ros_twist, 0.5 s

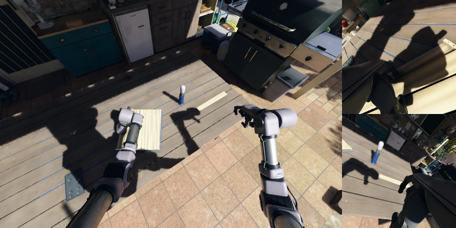R 545 -385 986, 0 1 -100, 98 19 0, 30, tips 16 15 108, 24 77 110, 5 43 74, -11 40 66, -27 38 60. L 569 305 774, 3 -27 -96, 16 -95 27, 20, tips 16 -23 108, 23 -71 109, 5 -45 63, -12 -43 56, -28 -41 51. Base. Head 0 60. Camera 227 0 1595, 50 0 -87, 0 -100 0

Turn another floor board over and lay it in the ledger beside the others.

right_twist: {linear: {x: 0.000, y: 0.000, z: 0.000}, angular: {x: 0.00, y: 0.00, z: 0.00}}
right_gripper: {position: 0.030}
right_thumb: {thumb_x: 0.000, thumb_y: 0.000, thumb_z: 0.000}
right_index: {index_x: 0.000, index_y: 0.000, index_z: 0.000}
right_middle: {middle_x: 0.000, middle_y: 0.000, middle_z: 0.000}
right_ring: {ring_x: 0.000, ring_y: 0.000, ring_z: 0.000}
right_little: {little_x: 0.000, little_y: 0.000, little_z: 0.000}
left_twist: {linear: {x: 0.003, y: 0.001, z: 0.004}, angular: {x: 0.00, y: 0.00, z: 0.03}}
left_gripper: {position: 0.005}
left_thumb: {thumb_x: 0.000, thumb_y: 0.000, thumb_z: 0.000}
left_index: {index_x: 0.000, index_y: 0.000, index_z: 0.000}
left_middle: {middle_x: 0.000, middle_y: 0.000, middle_z: 0.000}
left_ring: {ring_x: 0.000, ring_y: 0.000, ring_z: 0.000}
left_little: {little_x: 0.000, little_y: 0.000, little_z: 0.000}
cmd_vel: {linear: {x: 0.000, y: 0.000}, angular: {z: 0.000}}
head: {pan: 0.00, tilt: 0.00}
